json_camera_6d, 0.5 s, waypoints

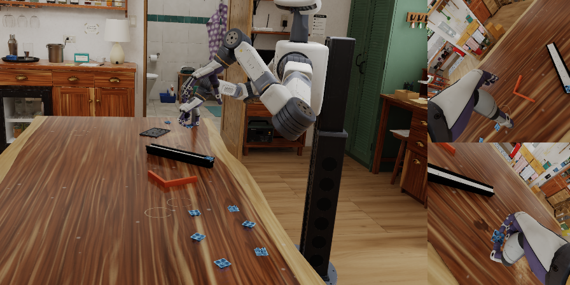R -115 -71 2007, -4 96 28, -90 8 -44, 14, tips 17 27 106, 18 67 107, 6 44 64, -10 42 58, -22 41 52. L -38 -142 1457, -5 96 27, 99 7 -7, 96, tips 15 12 123, 21 -106 124, 4 -106 125, -13 -107 122, -28 -104 102. Base. Camera 574, 5 -96 -28
{"right": {"position": [-0.115, -0.071, 2.007], "rotation": [0.442, 0.267, -0.856, -0.896, 0.085, -0.436], "gripper": 0.014, "thumb": [0.017, 0.027, 0.106], "index": [0.018, 0.067, 0.107], "middle": [0.006, 0.044, 0.064], "ring": [-0.010, 0.042, 0.058], "little": [-0.022, 0.041, 0.052]}, "left": {"position": [-0.038, -0.142, 1.457], "rotation": [0.087, -0.268, 0.959, 0.995, 0.074, -0.070], "gripper": 0.096, "thumb": [0.015, 0.012, 0.123], "index": [0.021, -0.106, 0.124], "middle": [0.004, -0.106, 0.125], "ring": [-0.013, -0.107, 0.122], "little": [-0.028, -0.104, 0.102]}, "base": [0.000, 0.000, 0.000]}

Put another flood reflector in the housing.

{"right": {"position": [-0.182, -0.044, 1.905], "rotation": [0.704, 0.223, -0.675, -0.709, 0.160, -0.687], "gripper": 0.000, "thumb": [0.017, 0.030, 0.105], "index": [0.018, 0.064, 0.106], "middle": [0.006, 0.044, 0.065], "ring": [-0.010, 0.042, 0.058], "little": [-0.022, 0.041, 0.052]}, "left": {"position": [-0.037, -0.142, 1.457], "rotation": [0.087, -0.270, 0.959, 0.995, 0.075, -0.069], "gripper": 0.096, "thumb": [0.015, 0.012, 0.123], "index": [0.021, -0.106, 0.124], "middle": [0.004, -0.106, 0.125], "ring": [-0.013, -0.107, 0.122], "little": [-0.028, -0.104, 0.102]}, "base": [0.000, 0.000, 0.000]}
